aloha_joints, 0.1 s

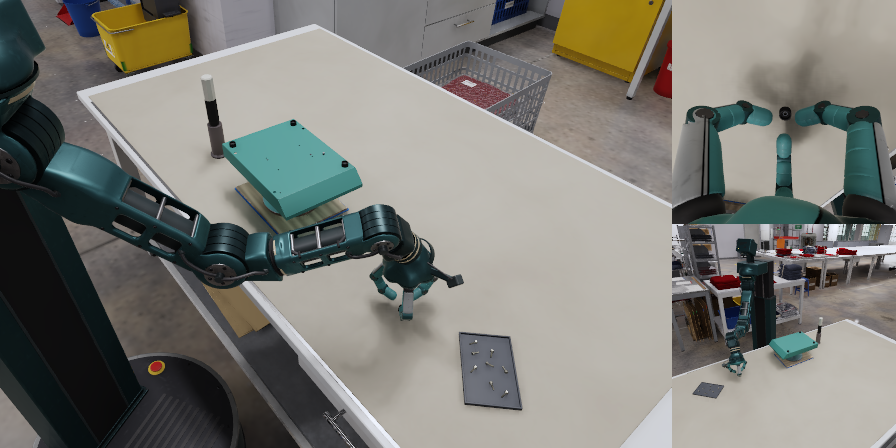R joints -24 43 67 18 -73 154, 596 265 19, 0 1 -100, -64 -77 -1, 29, tips 0 -23 136, 20 11 136, -20 11 136. Torso joints 546. Base. Camera 717 -390 813, -28 69 -67, 93 38 1
[-0.418, 0.742, 1.177, 0.307, -1.282, 2.692, 0.20, 0.000, -0.023, 0.136, 0.020, 0.011, 0.136, -0.020, 0.011, 0.136, 0.546, 0.000, 0.000, 0.000]

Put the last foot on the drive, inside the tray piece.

[-0.416, 0.738, 1.161, 0.310, -1.263, 2.683, 0.20, 0.000, -0.024, 0.137, 0.020, 0.012, 0.136, -0.021, 0.012, 0.137, 0.546, 0.000, 0.000, 0.000]
